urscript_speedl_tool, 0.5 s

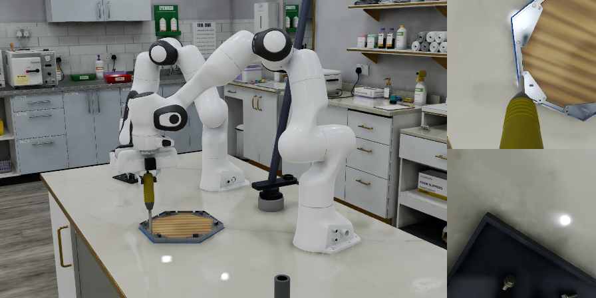R -438 691 2381, 0 100 0, -99 0 16, 10. L -258 499 1682, 0 100 1, 93 0 37, 34. Camera 707, 0 23 97, 100 2 0

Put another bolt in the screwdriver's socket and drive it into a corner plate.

speedl(in_tool([0.000, 0.000, 0.001, 0.00, 0.00, 0.00]), a=5) # right
rq_move(222) # right
speedl(in_tool([0.000, 0.000, 0.006, 0.00, 0.00, 0.00]), a=5) # left
rq_move(169) # left
